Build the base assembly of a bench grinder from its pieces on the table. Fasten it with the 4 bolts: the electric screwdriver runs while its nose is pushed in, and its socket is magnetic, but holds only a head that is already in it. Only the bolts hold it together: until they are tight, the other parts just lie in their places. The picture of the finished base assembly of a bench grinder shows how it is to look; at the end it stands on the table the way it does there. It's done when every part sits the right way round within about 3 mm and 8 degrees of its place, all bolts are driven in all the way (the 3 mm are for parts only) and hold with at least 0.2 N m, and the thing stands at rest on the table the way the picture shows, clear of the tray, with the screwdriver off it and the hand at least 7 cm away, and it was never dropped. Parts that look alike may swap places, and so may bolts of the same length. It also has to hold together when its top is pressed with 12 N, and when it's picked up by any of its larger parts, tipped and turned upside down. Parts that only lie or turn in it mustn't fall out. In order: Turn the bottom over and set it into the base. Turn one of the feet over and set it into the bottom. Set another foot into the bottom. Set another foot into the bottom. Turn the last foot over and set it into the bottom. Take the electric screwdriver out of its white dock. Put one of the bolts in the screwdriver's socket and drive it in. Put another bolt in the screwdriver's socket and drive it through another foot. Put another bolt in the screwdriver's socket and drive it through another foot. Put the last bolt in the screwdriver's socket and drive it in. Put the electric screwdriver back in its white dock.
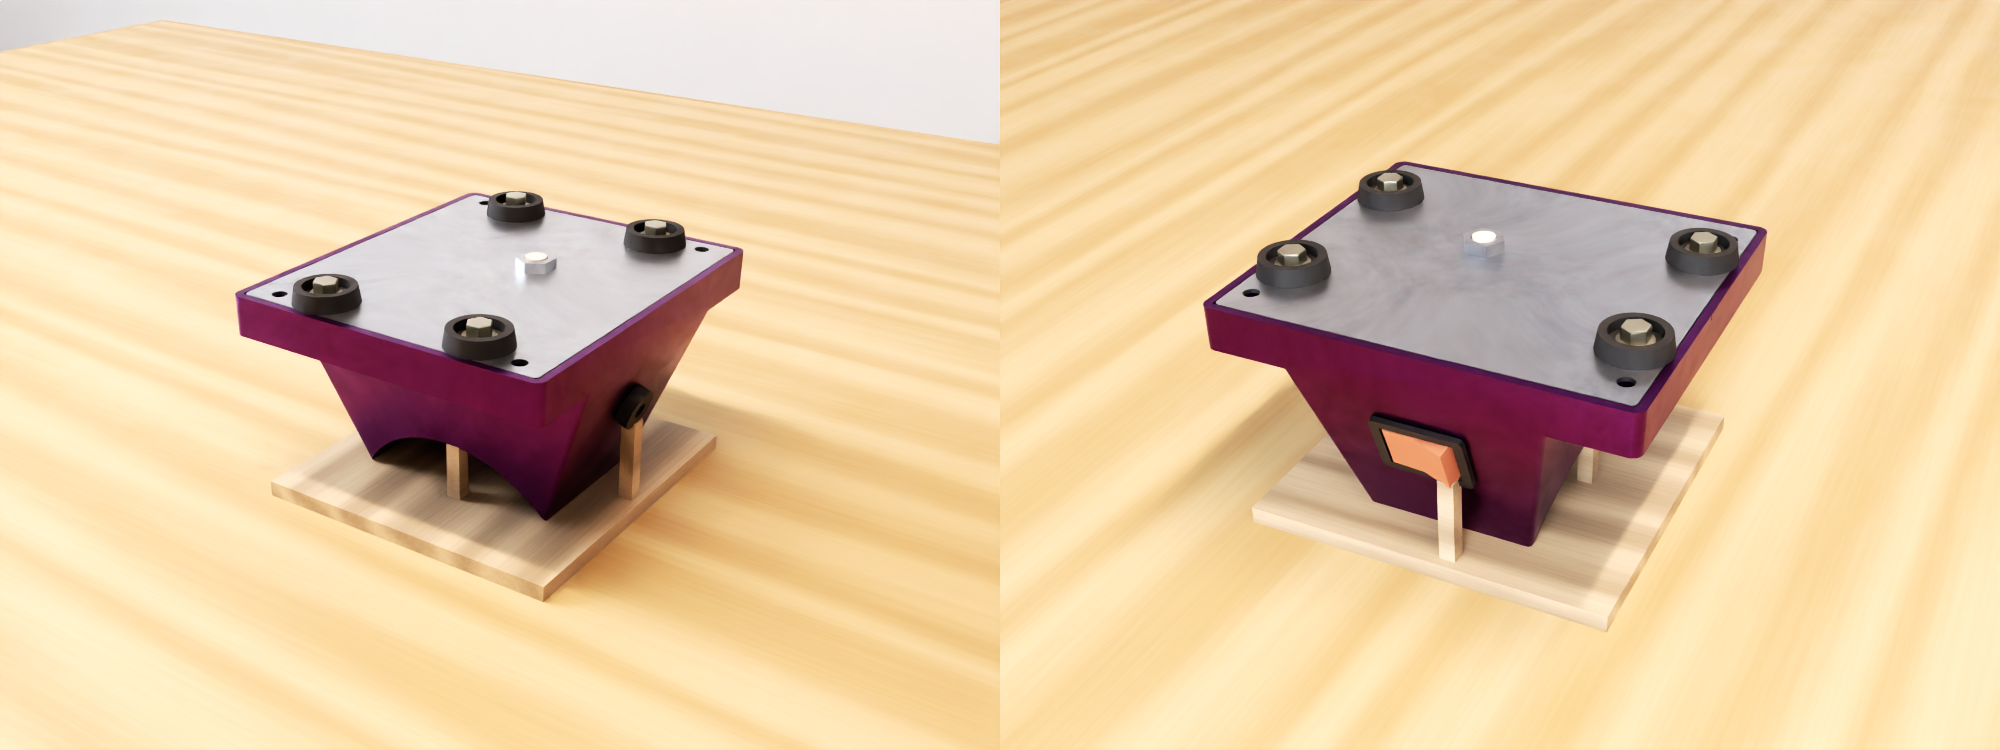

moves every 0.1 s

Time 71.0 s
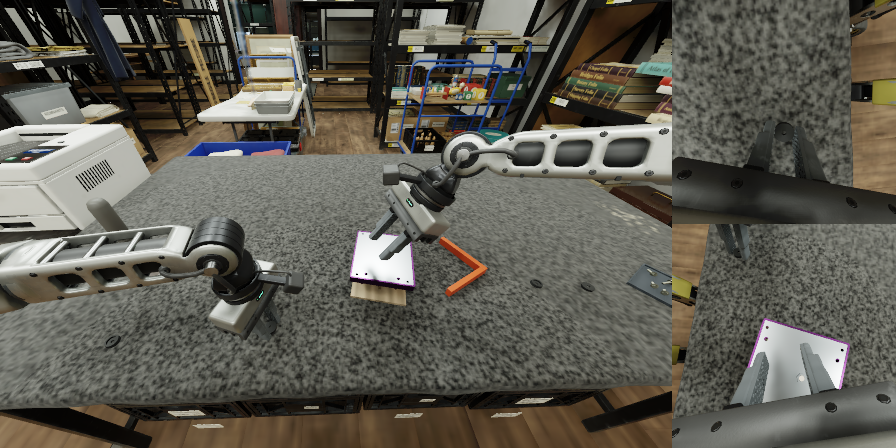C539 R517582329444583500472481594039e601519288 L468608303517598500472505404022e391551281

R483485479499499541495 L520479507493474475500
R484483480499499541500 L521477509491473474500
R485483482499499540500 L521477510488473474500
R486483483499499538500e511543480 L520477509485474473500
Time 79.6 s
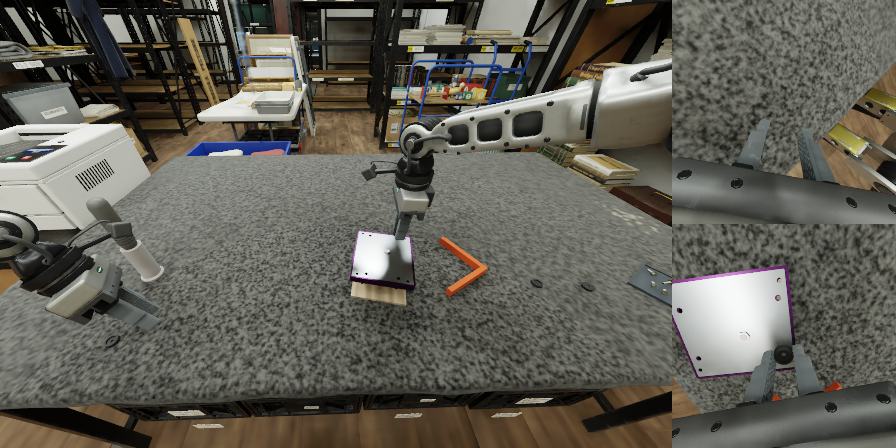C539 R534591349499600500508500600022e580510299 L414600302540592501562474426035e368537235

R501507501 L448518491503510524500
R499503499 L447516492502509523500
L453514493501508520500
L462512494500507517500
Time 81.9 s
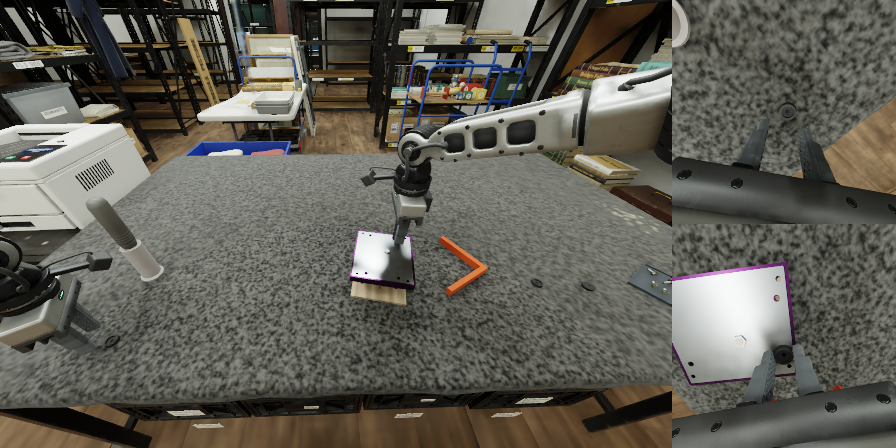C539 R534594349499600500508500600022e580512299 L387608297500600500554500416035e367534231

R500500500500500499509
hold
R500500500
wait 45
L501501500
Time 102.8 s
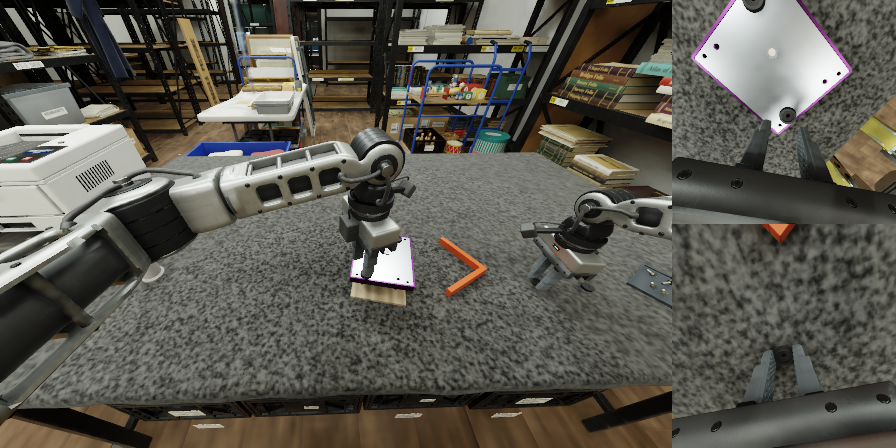C539 R616614333500600500508500600022e620532266 L509588323500600500537500407031e442544304

R495487501 L466502496500502500500
R488480502 L457502496500502500500
R480475504 L452501495500503500500
R471472505 L448501495499504500500
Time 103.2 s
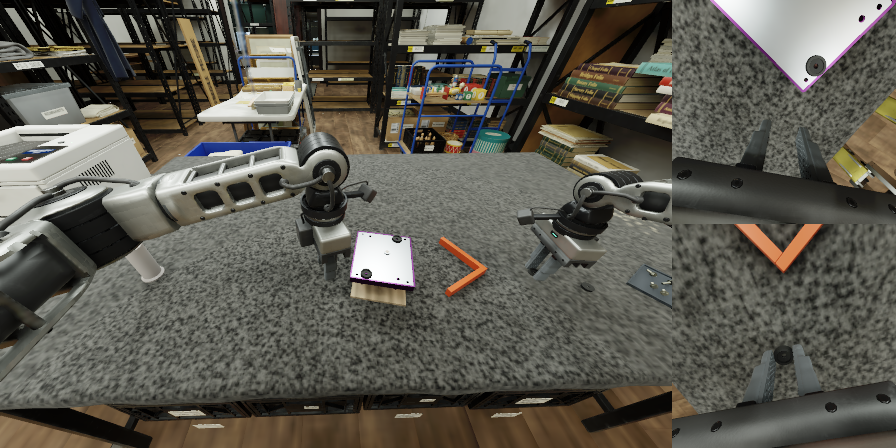C539 R609605334500600500508500600022e620529266 L490589321500600501533501406031e425545302

R463472506 L447501496499503500500
R457477508 L447501496500503500500
R455483510 L447502495500503500500
R452489511 L446502494499503500500
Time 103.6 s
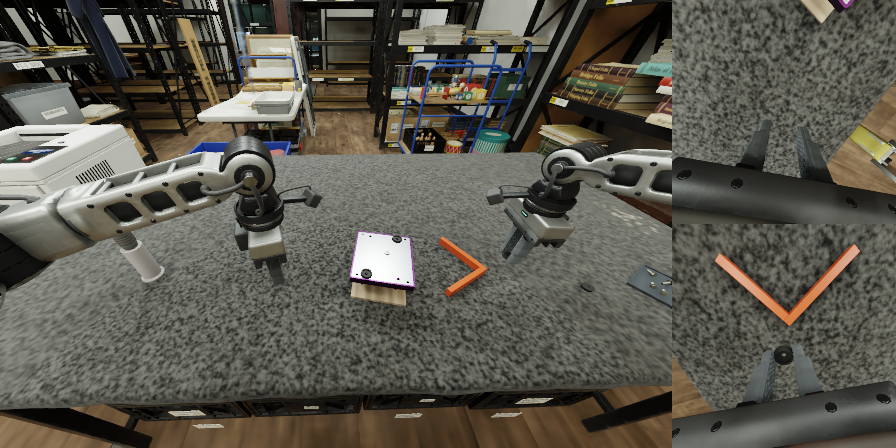C539 R591596338500600500508500600022e617525271 L467589319501600500529500404031e403546293

R449492511e481489525 L446502494499503501500
R448494510 L447502494500504501500
R449494510 L448502494500504501500
R449495509 L448501494500503500500
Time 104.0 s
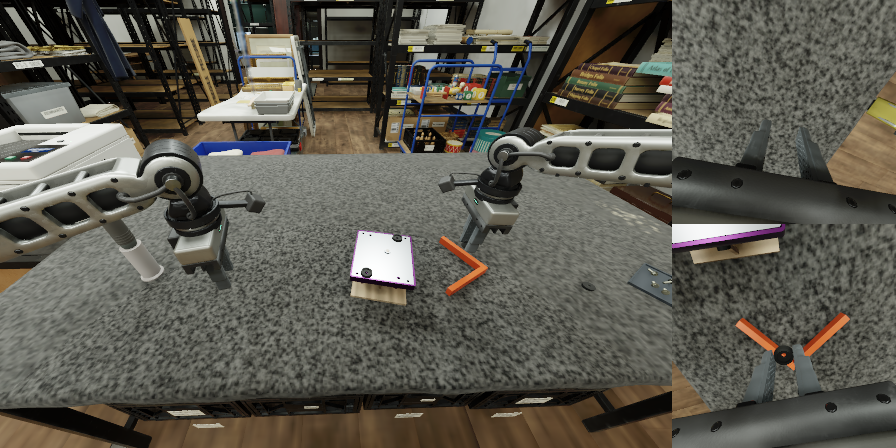C539 R568592342500600500508500600022e608521282 L444589316500600500524500403031e386544278

R449494509 L447501493499503500500
R449494511 L451501494499503500500
R449494513e465494526 L457500496500502501500
R448495512 L468500498500502501500
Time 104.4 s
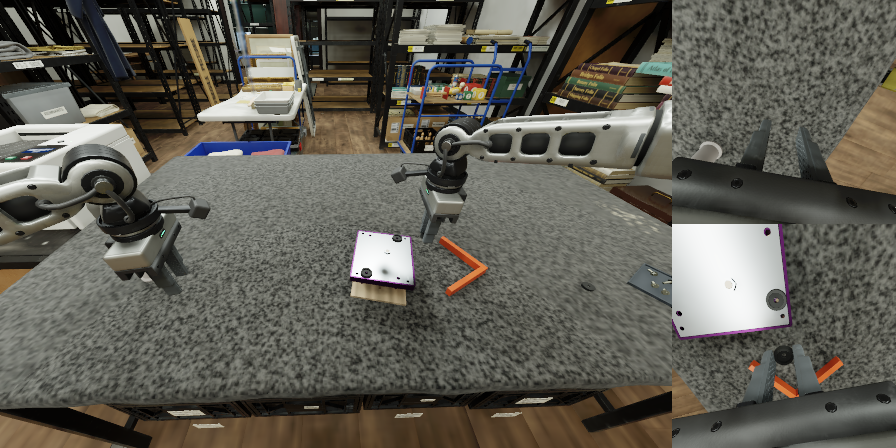C539 R546590347500600500508500600022e594519293 L423590314500600500520500402031e376542262

R448495509 L480501499
R450498508 L491501500
R454500509
R462504507
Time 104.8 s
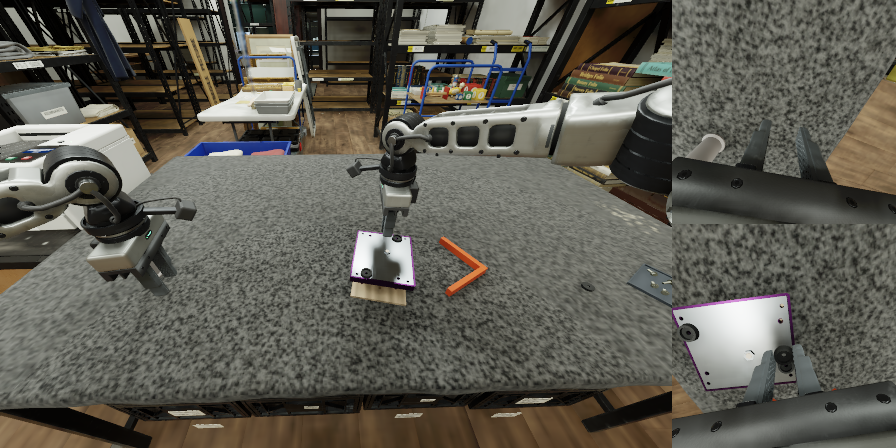C539 R525590351500600500508500600022e578519302 L420590314500600500519500402031e374541259

R471506505 L500500500
R483507503
R492507502
R498505501
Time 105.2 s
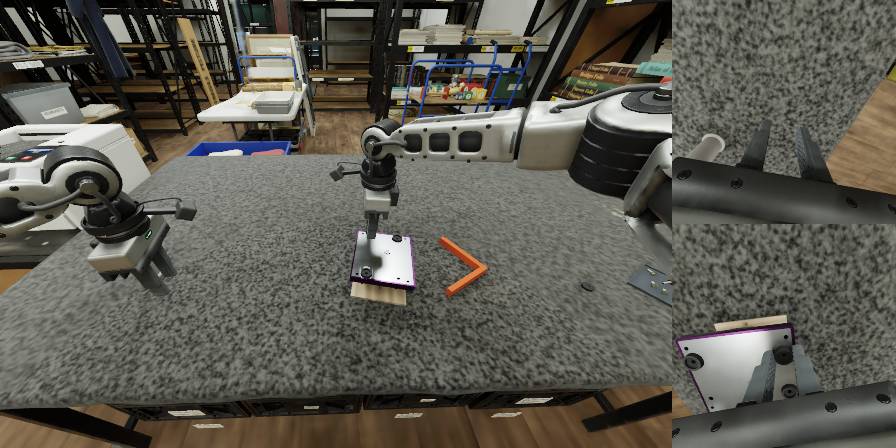C539 R518593352500600500508500600022e570521305 L420590314500600500519500402031e374541259

R500503501
hold
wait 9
R500501500
R500502500
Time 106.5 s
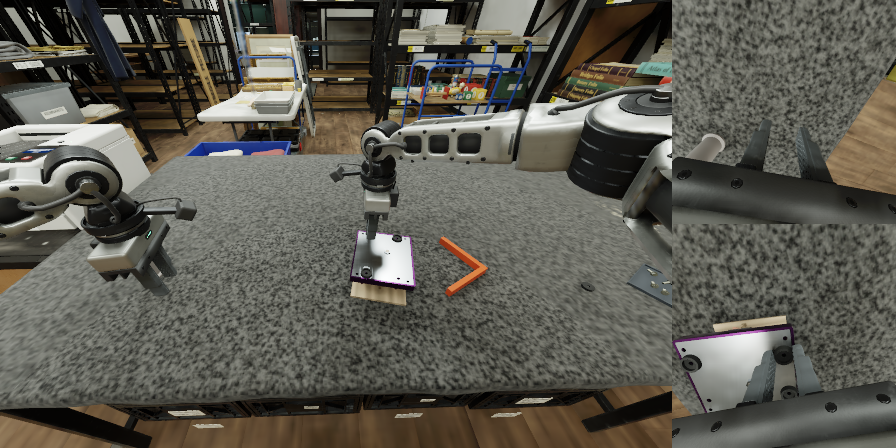C539 R518593352500600500508500600022e570522305 L420590314500600500519500402031e374541259

R500503500
R500503499
R500503499
R501502500500500500515
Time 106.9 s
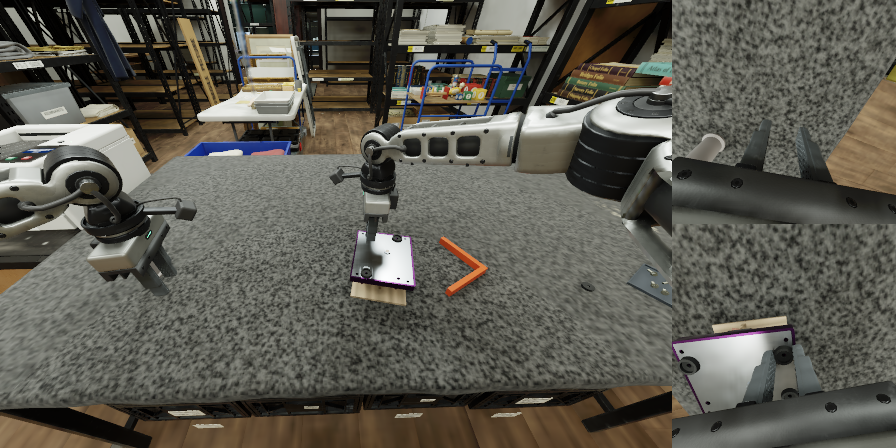C539 R518594352500600500508500600022e570523305 L420590314500600500519500402031e374541259

R501501500500500500509
hold
hold
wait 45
R500499500
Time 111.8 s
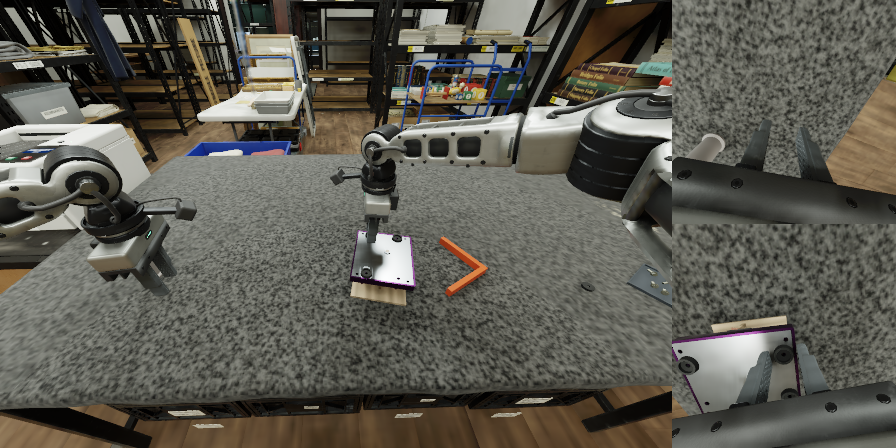C539 R518595352500600500508500600031e570523305 L420590314500600500519500402031e374541259

R499498500
R501494500
R504491499e503492498
R513491498500501500500
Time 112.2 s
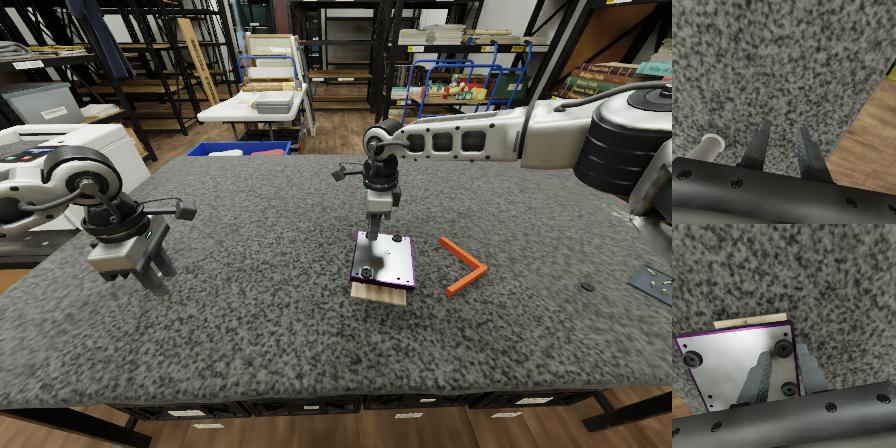C539 R520592352500600500508500600031e571521304 L420590314500600500519500402031e374542259

R522492496500502500505
R534496494500502500500
R544499493500503500500
R550503492499504500500
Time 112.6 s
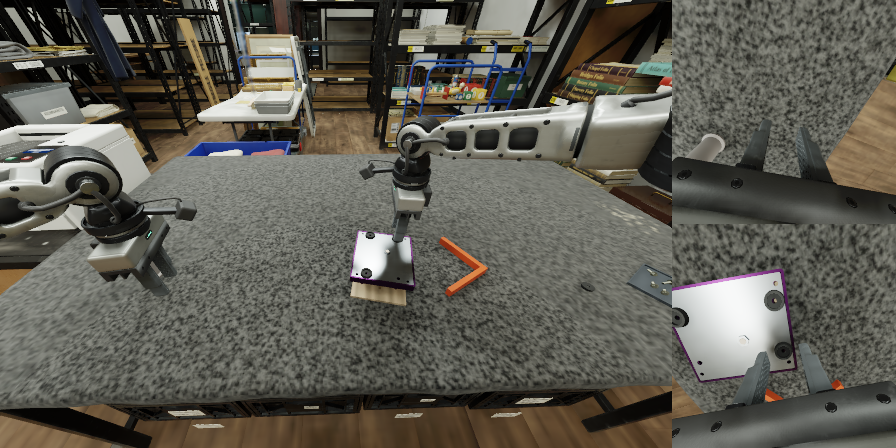C539 R536591349500600500512500599036e583519300 L420590314500600500519500402031e374541259

R551505490499504500500
R552507490500504500500e535501478
R552509491500504500500
R551511491500504500500
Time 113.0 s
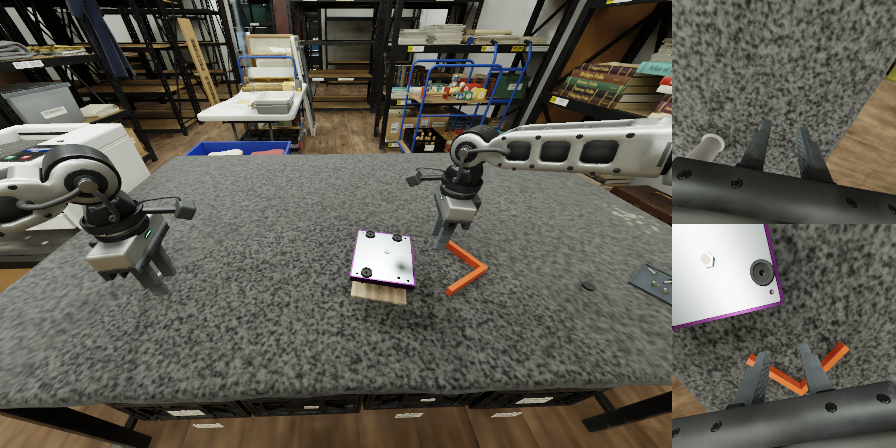C539 R558593345499600500518500598036e599519290 L420590314500600500519500402031e374541259

R550511491500504500500
R550511490499504499500
R551511491499504499500e522506478
R552511492500504500500
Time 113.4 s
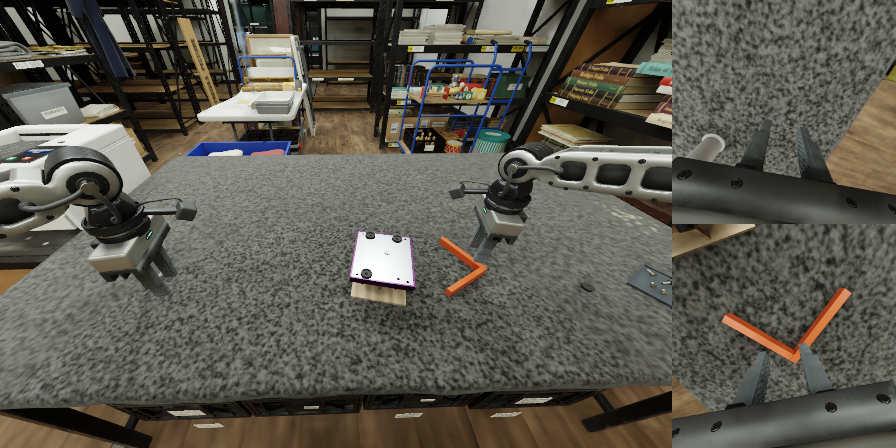C539 R578599341500600499524501597036e610524280 L420590314500600500519500402031e374542259

R552510492500504500500
R552511491500504500500
R552511492500504500500
R552511492500504499500
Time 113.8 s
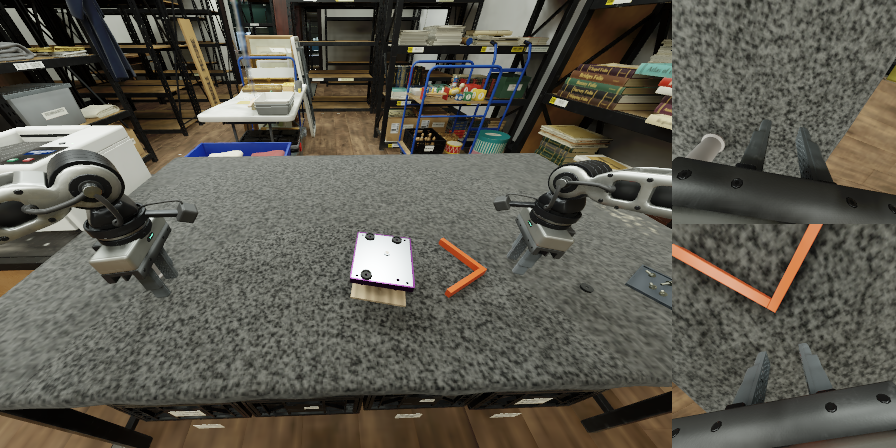C539 R604605337499600500530501595036e617529271 L420591314500600500519500402031e374542259

R552511493500504499500
R552510493500504500500
R553508493500504500500
R552506493500504499500
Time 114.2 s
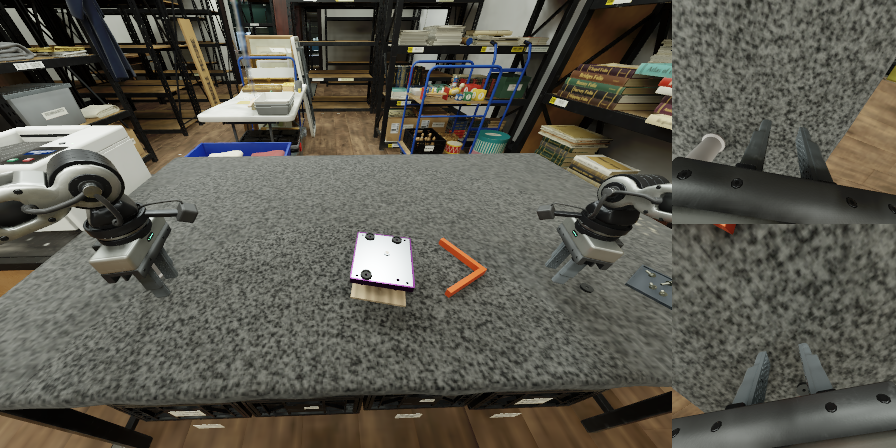C539 R627609334499600500536501593036e620532266 L420591314500600500519500402031e374542259

R551505492500504499500e500502500
R545503493500504500500
R539501494500503500500
R527501495500502499500
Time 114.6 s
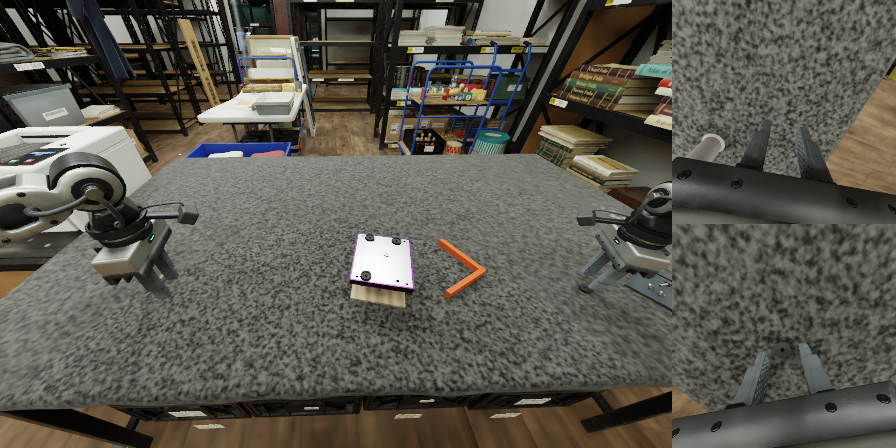C539 R645611331499600500541501591036e620534267 L420592314500600500519500402031e374542259

R515500498
R507500499
hold
hold
hold
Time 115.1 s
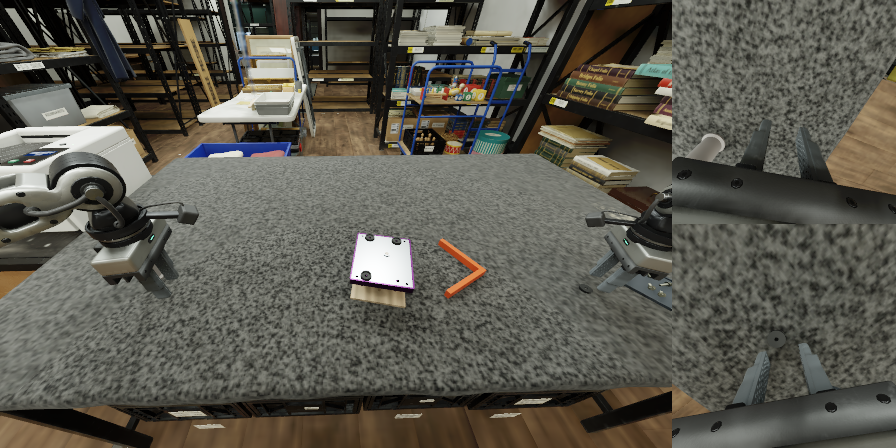C539 R648611330500600500541500591036e619535268 L420592314500600500519500402031e374542259

hold
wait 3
R498502500
R495504500
R493508499
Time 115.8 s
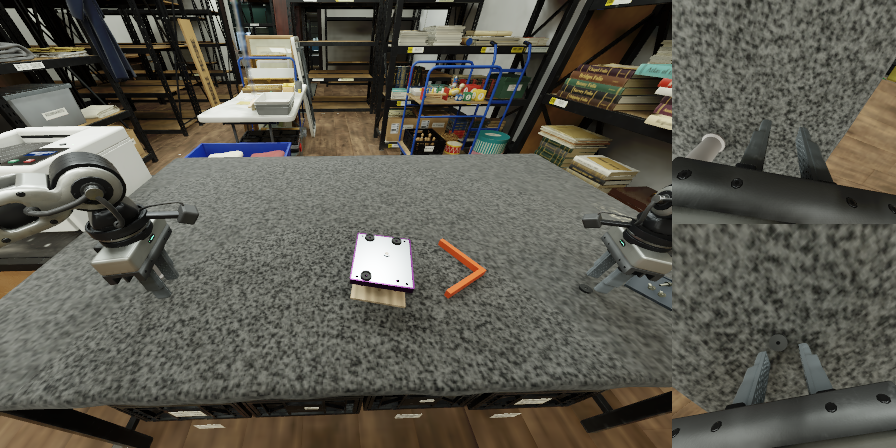C539 R647612330500600500541500591036e619535267 L420592314500600500519500402031e374542259

R492511499
R494512500
R497510500
R499506500
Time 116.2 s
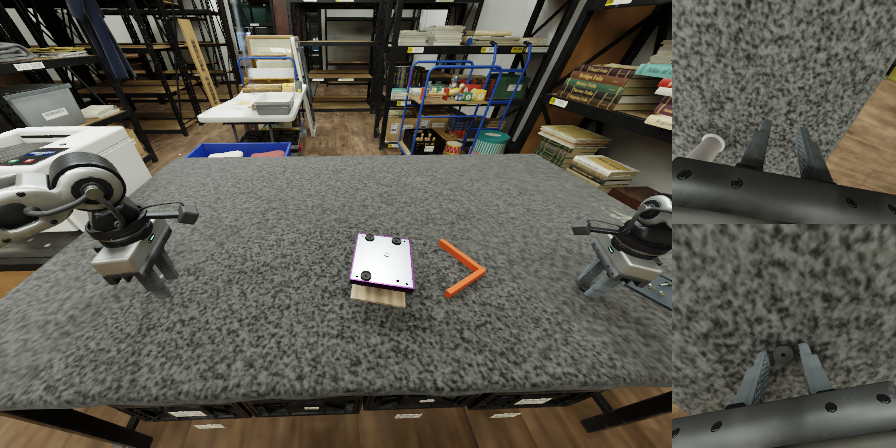C539 R644617330500600500541500591036e619536267 L420592314500600500519500402031e374542259

R500503500
hold
hold
R500500500500501500464
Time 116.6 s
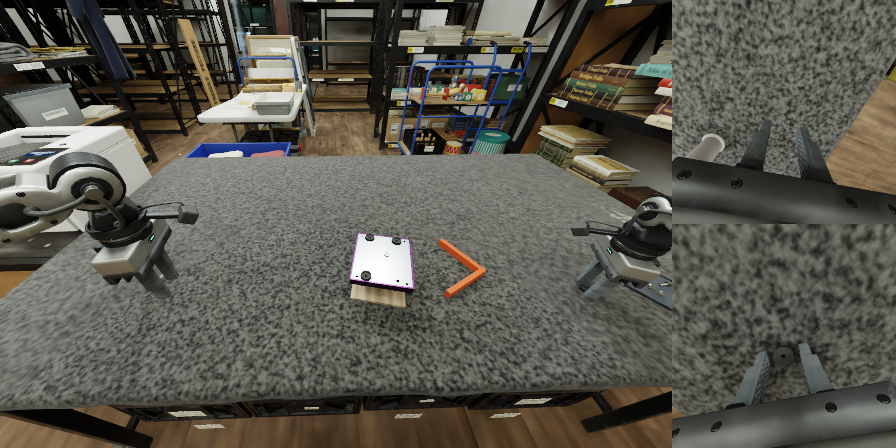C539 R644617330500600500541500591036e619537268 L420592314500600500519500402031e374542259

hold
hold
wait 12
L501500500500500499500
R500498500 L507499500500497496500
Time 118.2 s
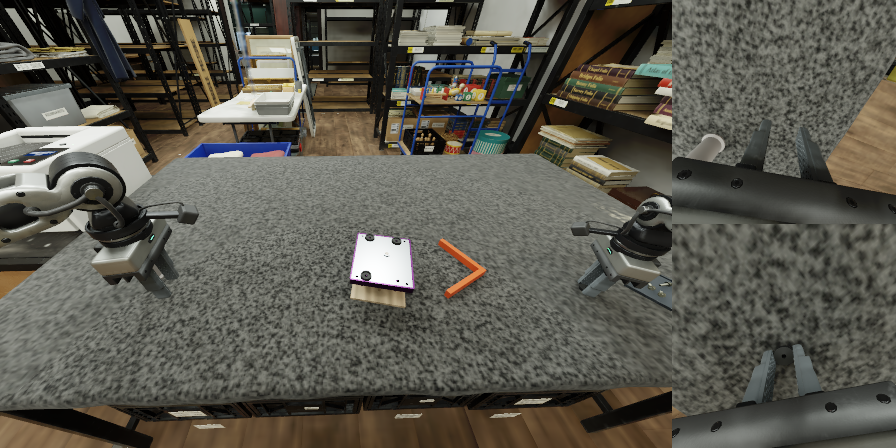C539 R644617330500600500542500591023e619537268 L420592314500600500519500402031e374542259

R498496500500499501500 L515498500500494491500
R495493499500499502500 L527496500499490484500
R489490499500498503500 L537493500497485478500
R478487498500497507500 L547491500495482472500
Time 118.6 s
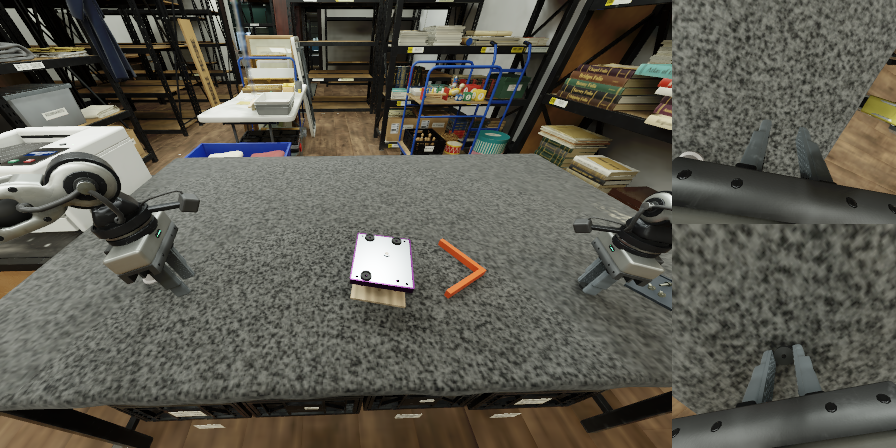C539 R642614330498600500540501592023e620536266 L431590314522598499533492406031e374543258

R467486497500495511500 L553489501494480468503
R455486495501493514500 L554487501491480467500
R447486494501491517500 L554485500488482467500
R444486494501491518500 L554484501486484466500
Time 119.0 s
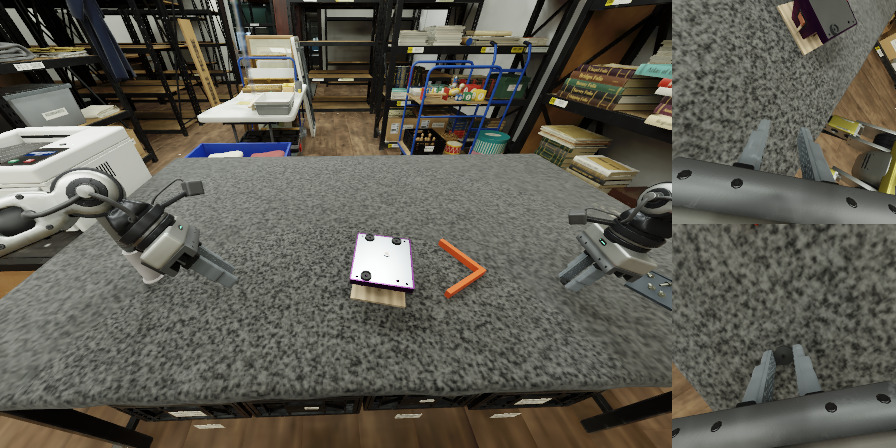C539 R624608328478598500530507595023e623534260 L454585314565576500547460421034e374547258

R444486495502491518500 L553484502485485466500
R444485495503492519500 L552484502483487466500e508520506
R444485495503492519500 L551484501481490467500
R444485495503492518500 L548485501481492469500
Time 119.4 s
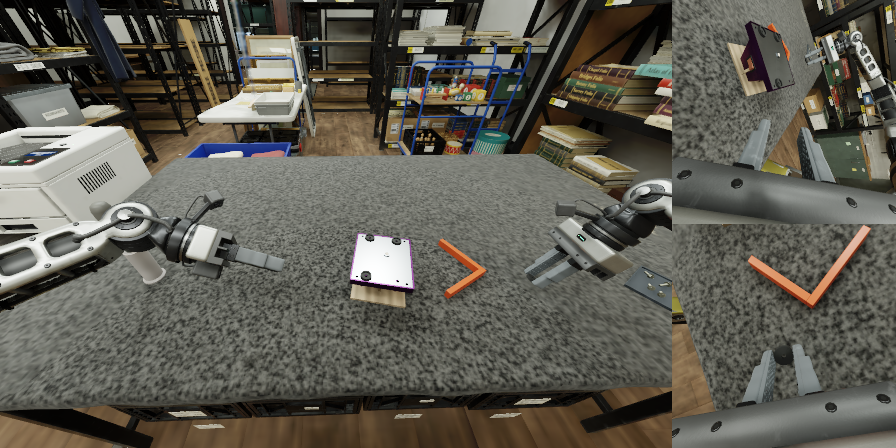C539 R599602326453588499515509598023e624535257 L477578315593536501531422445034e378556260

R445485495504492518500 L544485500483494471500
R445484495505493518500e500499499 L539488500487497477500
R445484494505494519500 L534492502491498485500
R445485495505494518500 L527496502495499492500
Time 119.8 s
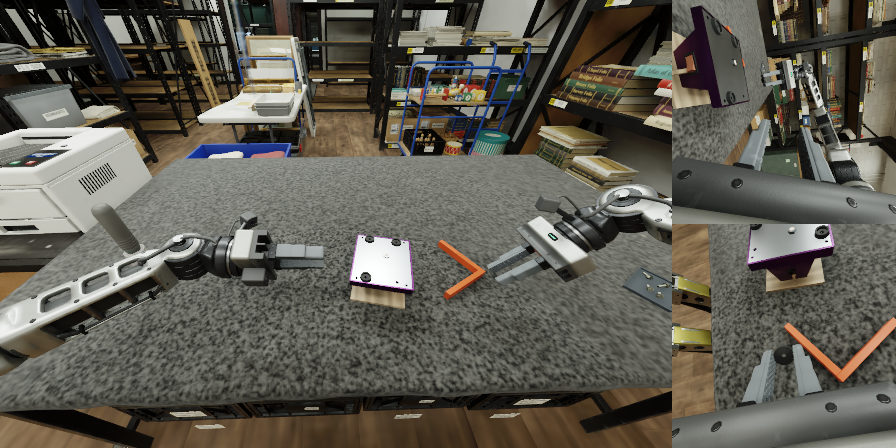C539 R575596323432573498502505600023e624536256 L494574316600503503504407464034e387571264

R446486495506494518500 L520500500
R446484494507495518500 L512500500500500499500
R446484493507495518500 L507499499
R446484493507495518500e496503511 L503500499
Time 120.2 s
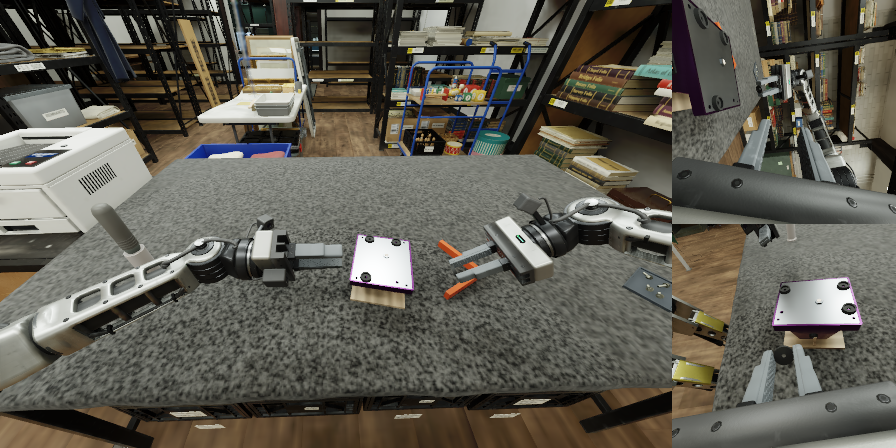C539 R552589321415553498494494600023e623538258 L500573316600500503501406466034e391573267

R446485494507496518500
R447484495508497518500
R448484495508497519500
R449484495508498519500e490514519
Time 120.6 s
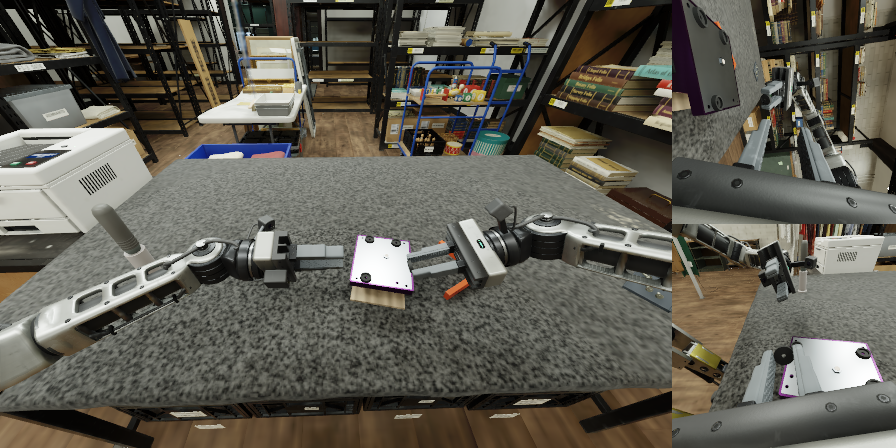C539 R528582318404528497491481598023e620542264 L501574316600500503501406466034e391574267

R450484495508499518500
R455484496508499516500
R462486497506500513500
R473490498504500509500
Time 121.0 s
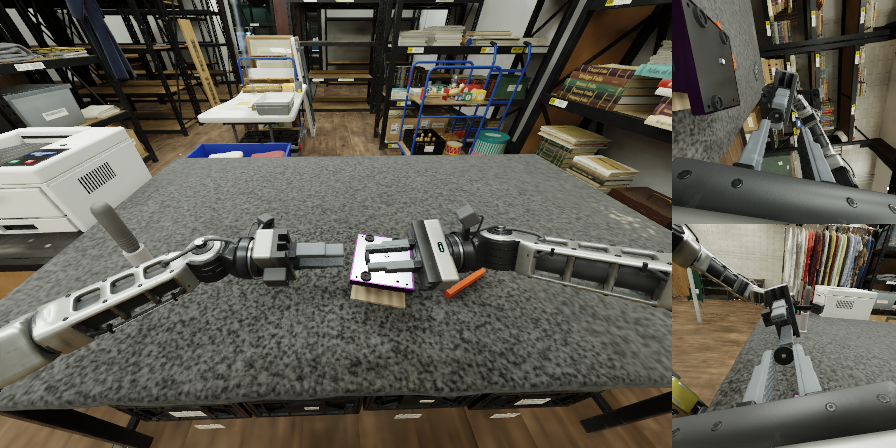C539 R509575316400505497496469595023e615549272 L501572315600500503501406466034e391573267

R484494499503500506500
R493497499
R498499500
hold
